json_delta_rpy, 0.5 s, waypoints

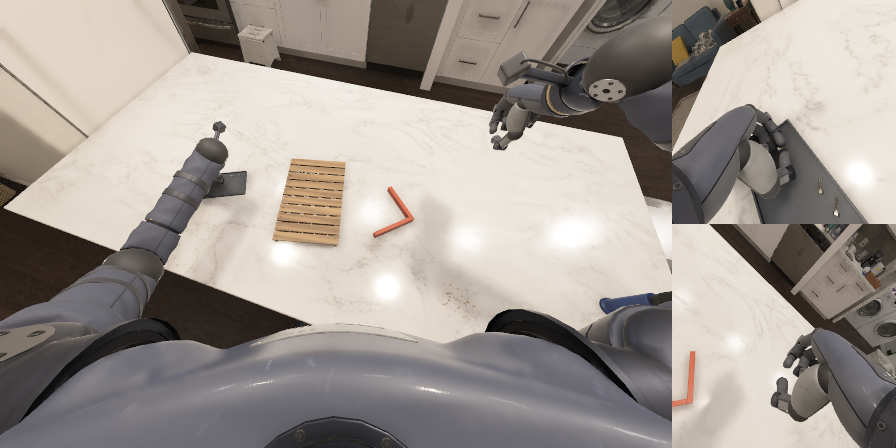R 470 -329 275, 0 0 -100, 98 -21 0, 6, tips 18 32 106, 18 63 108, 7 43 74, -10 40 66, -21 39 60. L 595 396 -2, 17 -1 -98, -10 -100 0, 3, tips 18 -34 106, 18 -60 107, 6 -44 74, -10 -40 66, -21 -39 60. Base. Camera 113 -2 598, 47 -1 -88, -2 -100 0

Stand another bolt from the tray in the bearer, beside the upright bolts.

{"right": {"position": {"x": 0.8, "y": 0.5, "z": 0.0}, "index": {"index_x": -0.2, "index_y": -0.3, "index_z": -0.1}, "middle": {"middle_x": 0.0, "middle_y": 0.2, "middle_z": -0.1}, "ring": {"ring_x": 0.0, "ring_y": -0.7, "ring_z": -0.2}, "little": {"little_x": 0.2, "little_y": 0.0, "little_z": 0.1}}, "left": {"position": {"x": 0.4, "y": 0.0, "z": -3.7}, "rotation": {"roll": -0.1, "pitch": 0.3, "yaw": -0.2}, "grip": 0.00, "thumb": {"thumb_x": 1.0, "thumb_y": -6.0, "thumb_z": -2.0}, "index": {"index_x": 1.1, "index_y": 5.2, "index_z": -2.0}, "middle": {"middle_x": 0.1, "middle_y": 0.0, "middle_z": -5.4}, "ring": {"ring_x": 0.0, "ring_y": 0.0, "ring_z": -5.2}, "little": {"little_x": 1.0, "little_y": 0.0, "little_z": -4.3}}}
